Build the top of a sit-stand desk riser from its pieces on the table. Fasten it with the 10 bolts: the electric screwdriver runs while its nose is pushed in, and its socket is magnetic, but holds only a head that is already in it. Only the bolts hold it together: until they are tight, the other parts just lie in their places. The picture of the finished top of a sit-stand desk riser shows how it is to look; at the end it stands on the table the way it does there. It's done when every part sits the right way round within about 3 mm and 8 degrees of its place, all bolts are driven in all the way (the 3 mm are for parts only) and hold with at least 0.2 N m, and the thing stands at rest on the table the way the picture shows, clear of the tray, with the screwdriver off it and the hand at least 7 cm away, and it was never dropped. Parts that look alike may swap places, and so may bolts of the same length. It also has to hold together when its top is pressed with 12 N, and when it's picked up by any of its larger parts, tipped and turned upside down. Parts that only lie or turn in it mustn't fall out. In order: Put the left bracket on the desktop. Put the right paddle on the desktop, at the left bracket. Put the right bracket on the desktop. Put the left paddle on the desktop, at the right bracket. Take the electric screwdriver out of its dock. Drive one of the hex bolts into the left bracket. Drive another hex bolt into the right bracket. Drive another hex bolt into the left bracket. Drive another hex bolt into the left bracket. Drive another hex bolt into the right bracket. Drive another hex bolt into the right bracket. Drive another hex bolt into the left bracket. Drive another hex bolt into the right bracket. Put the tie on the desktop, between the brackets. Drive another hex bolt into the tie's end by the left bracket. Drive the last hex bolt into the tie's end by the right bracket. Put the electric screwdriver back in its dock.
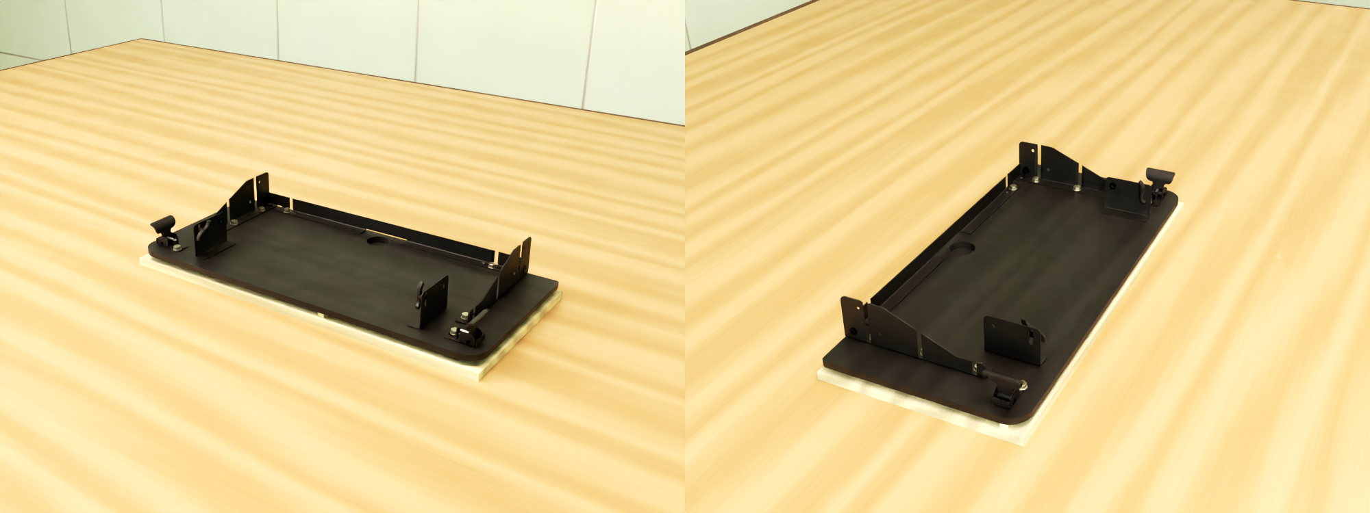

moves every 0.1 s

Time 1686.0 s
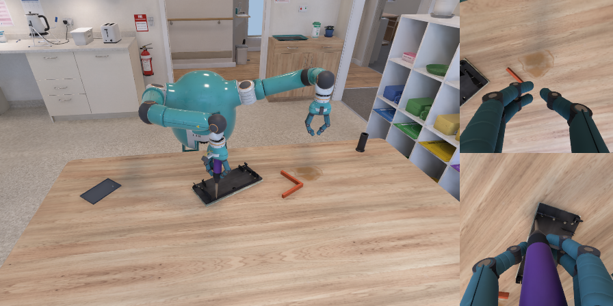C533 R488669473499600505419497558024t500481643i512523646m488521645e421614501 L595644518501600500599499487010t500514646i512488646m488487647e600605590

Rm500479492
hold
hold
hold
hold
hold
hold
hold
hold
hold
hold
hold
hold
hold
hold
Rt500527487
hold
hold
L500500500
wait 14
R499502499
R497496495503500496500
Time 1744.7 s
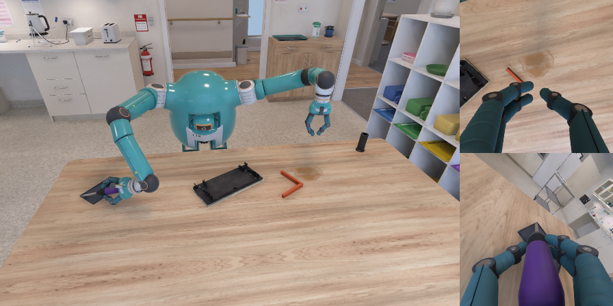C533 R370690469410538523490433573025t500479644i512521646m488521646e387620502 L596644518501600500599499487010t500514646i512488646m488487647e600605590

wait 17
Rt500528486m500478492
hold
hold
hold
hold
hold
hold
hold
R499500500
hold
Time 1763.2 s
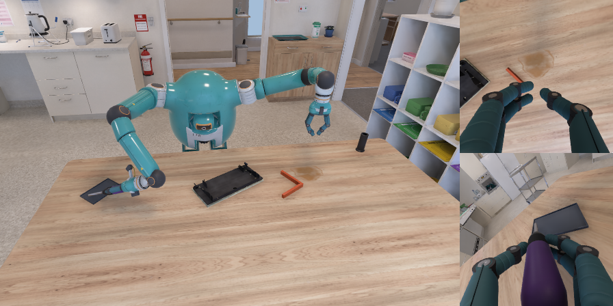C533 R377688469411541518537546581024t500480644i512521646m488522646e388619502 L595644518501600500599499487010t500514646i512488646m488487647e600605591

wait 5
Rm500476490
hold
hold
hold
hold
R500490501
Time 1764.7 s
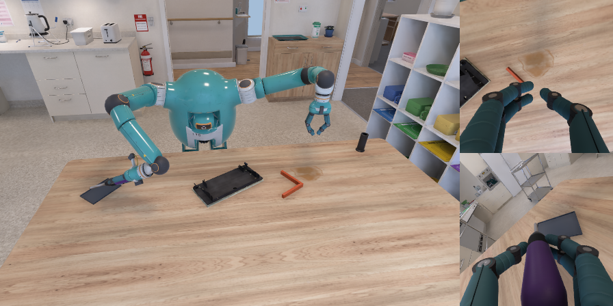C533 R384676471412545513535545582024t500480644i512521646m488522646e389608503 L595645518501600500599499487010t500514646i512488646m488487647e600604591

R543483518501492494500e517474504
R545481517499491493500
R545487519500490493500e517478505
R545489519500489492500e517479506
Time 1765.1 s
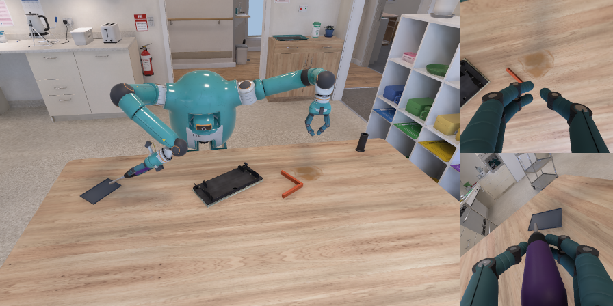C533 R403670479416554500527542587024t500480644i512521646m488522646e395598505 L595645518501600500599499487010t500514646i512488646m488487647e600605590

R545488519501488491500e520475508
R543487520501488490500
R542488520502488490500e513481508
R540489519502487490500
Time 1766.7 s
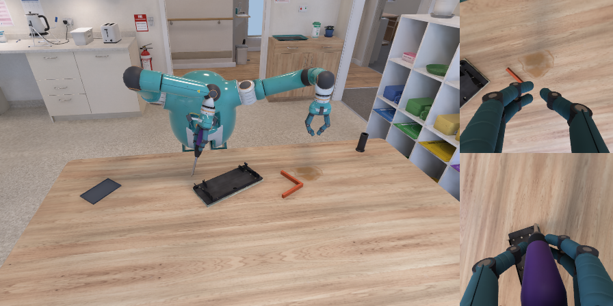C533 R469653501478594474463516591024t500480644i512521646m488522646e409583512 L595644518501600500599499487010t500514646i512488646m488487647e600605590

R537493500509485493500
R538494499509485494500e517508497
R539494498509486494500
R541495498509487495500
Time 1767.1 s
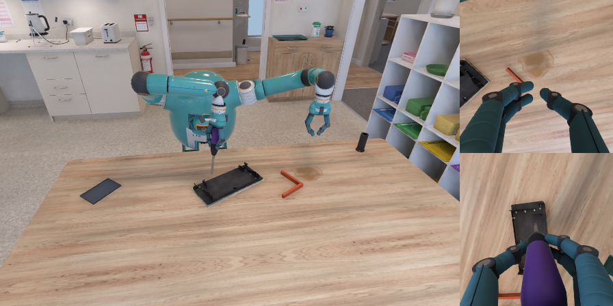C533 R486651501491598484445508583024t500480644i512521646m488522646e416587510 L596644518501600500599499487010t500514646i512488646m488487647e600606590

R542496497508487496500e530511499
R544497498508487496500
R544497498508488496500
R545499499507489497500
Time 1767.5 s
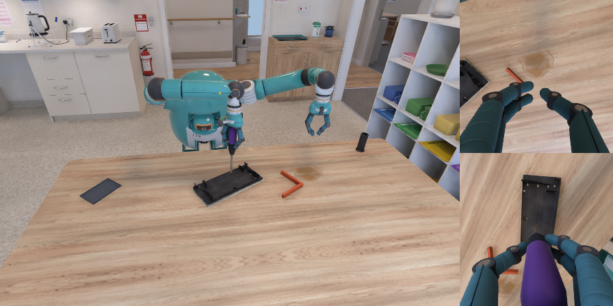C533 R505650500497600496431501572024t500480644i512521646m488522646e431593510 L596644518501600500599499487010t500514646i512488646m488487647e600605590

R547500499506490498500e546514514
R547505499506491498500
R545511499506492498500t500526488
R531519500504494499500
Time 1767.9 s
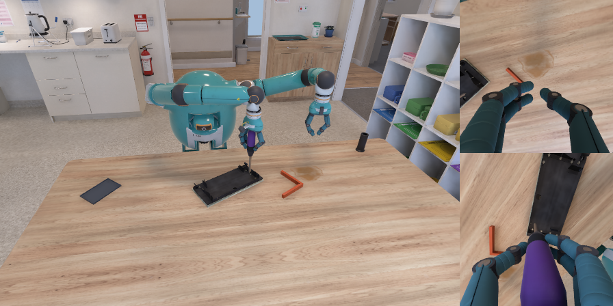C533 R525654500499600505422496562024t500480644i512521646m488522646e452602518 L596644518501600500599499487010t500514646i512488646m488487647e600605590

R514525500
R504522498500499499500
R500516499e499505498
R500508500 Le500500500
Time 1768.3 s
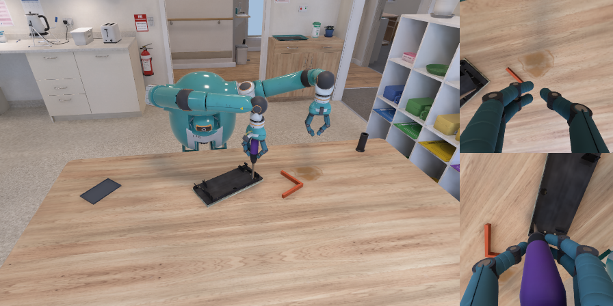C533 R527663500499600506420496560024t500480644i512521646m488521646e456607519 L595645518501600501599499487010t500514646i512488646m488487647e600607590

Re499500499
Le500493502
Rt500527487
hold
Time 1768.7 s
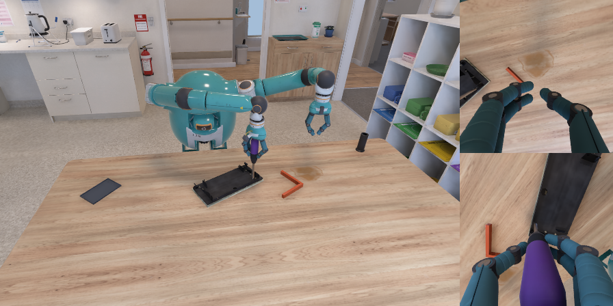C533 R527662500500600506420496560024t500480644i512521646m488521646e456606519 L596644518501600500599499487010t500514646i512488646m488487647e600605591

hold
hold
hold
hold
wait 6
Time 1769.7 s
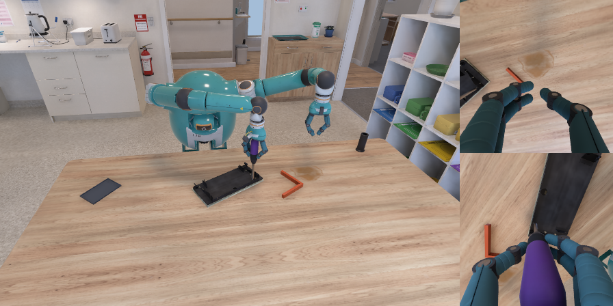C533 R527663500500600506420496560024t500480644i512521646m488521646e456607519 L596644518501600500599499487010t500514646i512488646m488487647e600605590

hold
hold
hold
hold
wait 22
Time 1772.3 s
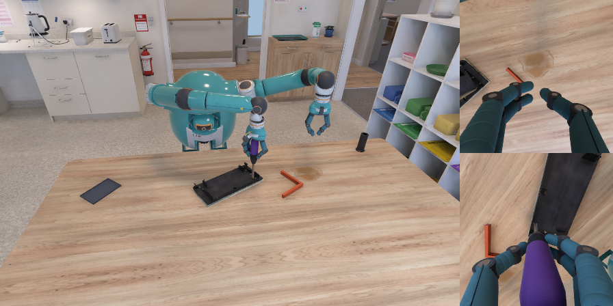C533 R527663500500600506420496560024t500480644i512521646m488521646e456607519 L596644518501600500599499487010t500514646i512488646m488487647e600605590

hold
hold
hold
hold
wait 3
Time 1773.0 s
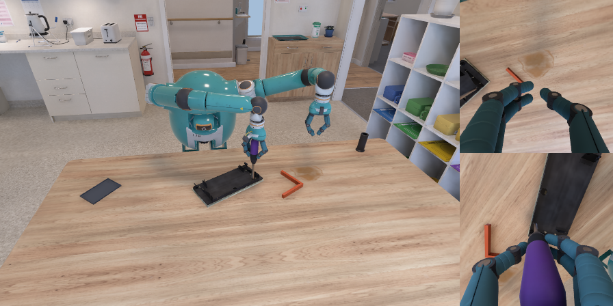C533 R527663500500600506420496560024t500480644i512521646m488521646e456607519 L596644518501600500599499487010t500514646i512488646m488487647e600605590

hold
hold
hold
hold
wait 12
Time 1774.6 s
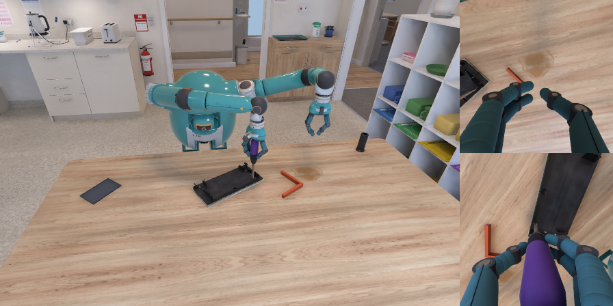C533 R527663500500600506420496560024t500480644i512521646m488521646e456607519 L596644518501600500599499487010t500514646i512488646m488487647e600605590

hold
hold
hold
hold
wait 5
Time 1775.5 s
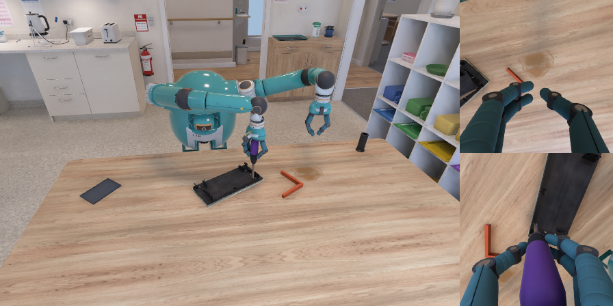C533 R527663500500600506420496560024t500480644i512521646m488521646e456607519 L596644518501600500599499487010t500514646i512488646m488487647e600605590

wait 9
Rt500526488
hold
hold
hold
hold
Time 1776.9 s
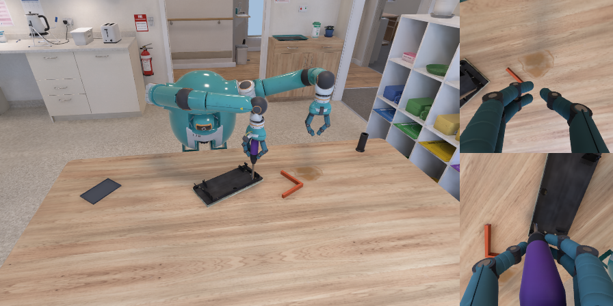C533 R527663500500600506420496560024t500480644i512521646m488521646e456607519 L596644518501600500599499487010t500514646i512488646m488487647e600605590

hold
hold
hold
hold
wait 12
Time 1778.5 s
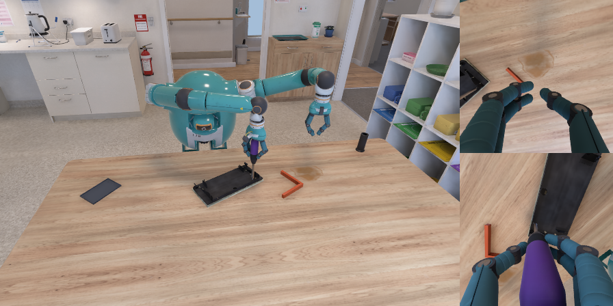C533 R527663500500600506420496560024t500480644i512521646m488521646e456607519 L596644518501600500599499487010t500514646i512488646m488487647e600605590

hold
hold
hold
hold
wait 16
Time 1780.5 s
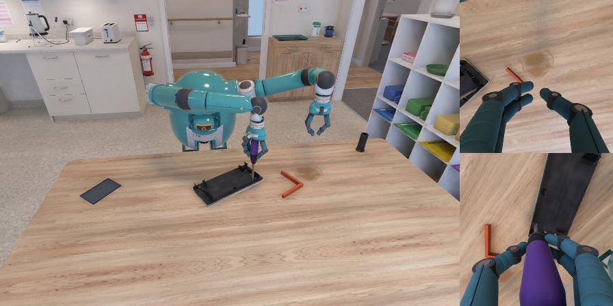C533 R527663500500600506420496560024t500480644i512521646m488521646e456607519 L596644518501600500599499487010t500514646i512488646m488487647e600605590

hold
hold
hold
hold
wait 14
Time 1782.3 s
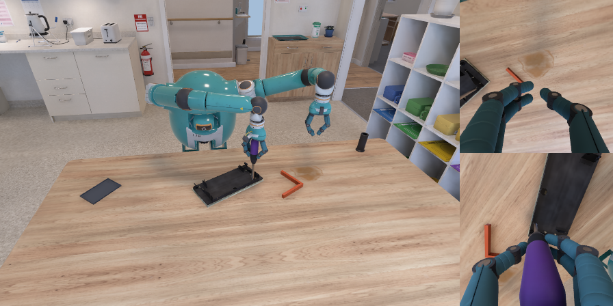C533 R527663500500600506420496560024t500480644i512521646m488521646e456607519 L596644518501600500599499487010t500514646i512488646m488487647e600605590

hold
hold
hold
hold
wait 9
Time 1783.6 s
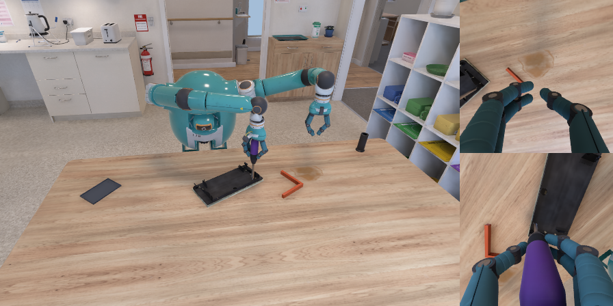C533 R527663500500600506420496560024t500480644i512521646m488521646e456607519 L596644518501600500599499487010t500514646i512488646m488487647e600605590

hold
hold
hold
hold
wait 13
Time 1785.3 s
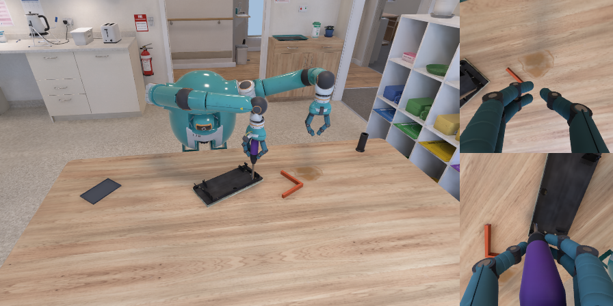C533 R527663500500600506420496560024t500480644i512521646m488521646e456607519 L596644518501600500599499487010t500514646i512488646m488487647e600605590

hold
hold
hold
hold
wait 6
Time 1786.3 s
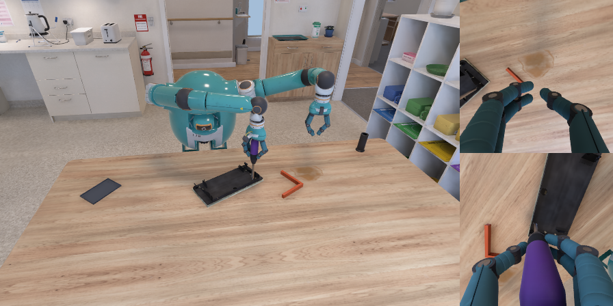C533 R527663500500600506420496560024t500480644i512521646m488521646e456607519 L596644518501600500599499487010t500514646i512488646m488487647e600605590

hold
hold
hold
hold
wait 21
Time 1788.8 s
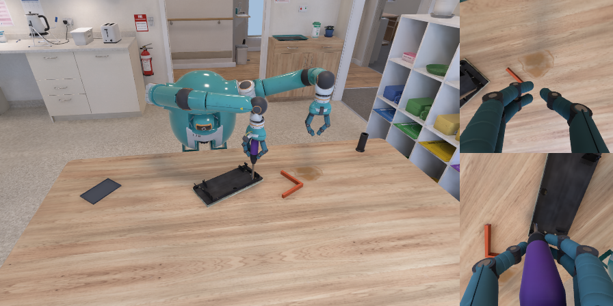C533 R527663500500600506420496560024t500480644i512521646m488521646e456607519 L596644518501600500599499487010t500514646i512488646m488487647e600605590

hold
hold
hold
hold
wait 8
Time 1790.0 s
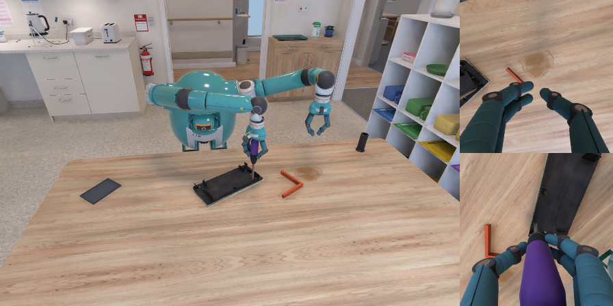C533 R527663500500600506420496560024t500480644i512521646m488521646e456607519 L596644518501600500599499487010t500514646i512488646m488487647e600605590

hold
hold
hold
hold
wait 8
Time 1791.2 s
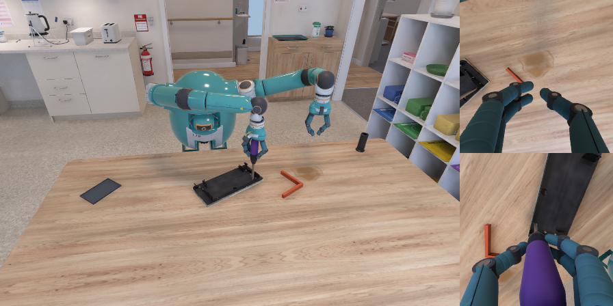C533 R527663500500600506420496560024t500480644i512521646m488521646e456607519 L596644518501600500599499487010t500514646i512488646m488487647e600605590

hold
hold
hold
hold
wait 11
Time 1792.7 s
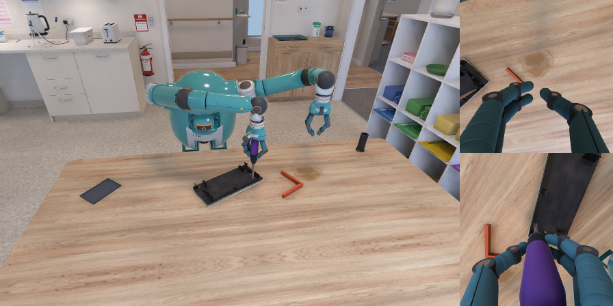C533 R527663500500600506420496560024t500480644i512521646m488521646e456607519 L596644518501600500599499487010t500514646i512488646m488487647e600605590

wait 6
Rm500476489
hold
hold
hold
Rm500477490
hold
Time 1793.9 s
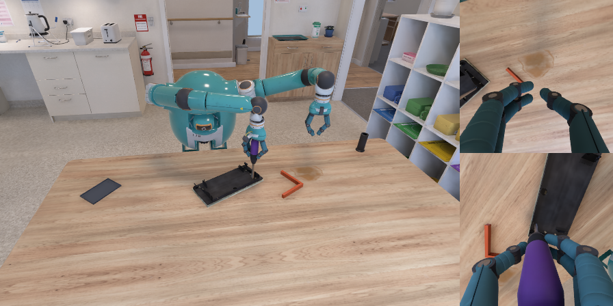C533 R527663500500600506420496560024t500479644i512521646m488521646e456607519 L596644518501600500599499487010t500514646i512488646m488487647e600605590

hold
hold
hold
hold
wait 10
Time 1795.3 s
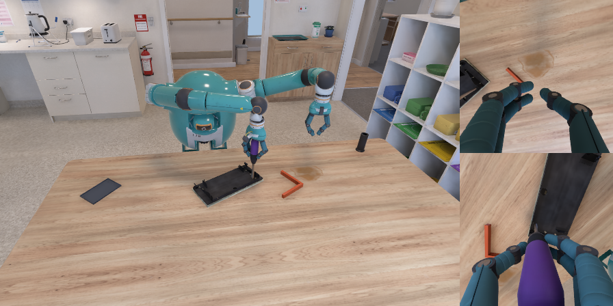C533 R527663500500600506420496560024t500479644i512521646m488521646e456607519 L596644518501600500599499487010t500514646i512488646m488487647e600605590

hold
hold
hold
hold
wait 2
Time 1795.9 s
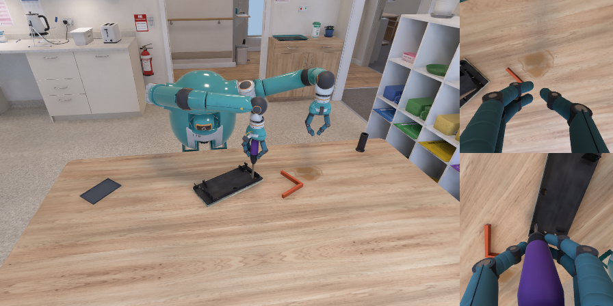C533 R527663500500600506420496560024t500479644i512521646m488521646e456607519 L596644518501600500599499487010t500514646i512488646m488487647e600605590

hold
hold
hold
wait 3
Rt500527487
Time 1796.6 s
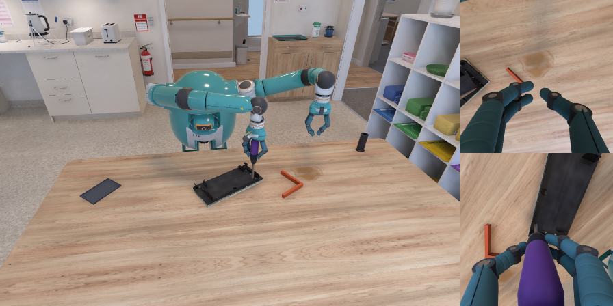C533 R527663500500600506420496560024t500479644i512521646m488521646e456607519 L596644518501600500599499487010t500514646i512488646m488487647e600605590

hold
R501499500
R501499499
R502500498499500500500
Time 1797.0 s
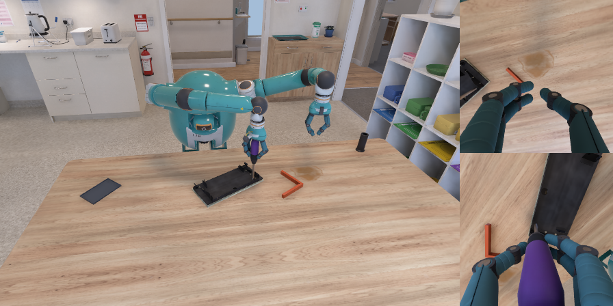C533 R527663500500600506420496560024t500479644i512521646m488521646e456607519 L596644518501600500599499487010t500514646i512488646m488487647e600605590

R504500498
R504501498
R502502499
R500503500
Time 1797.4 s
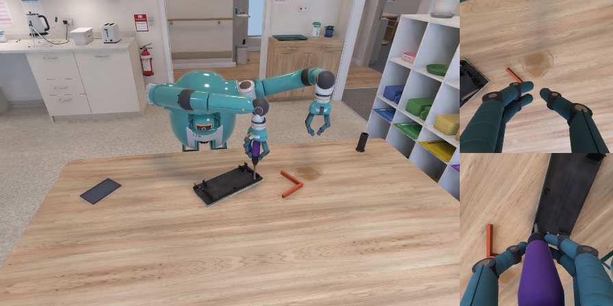C533 R529664499500600505420497561024t500479644i512521646m488521646e458608520 L596644518501600500599499487010t500514646i512488646m488487647e600605590

R499502500 L500500500
R499502500
R500502500
R500501501
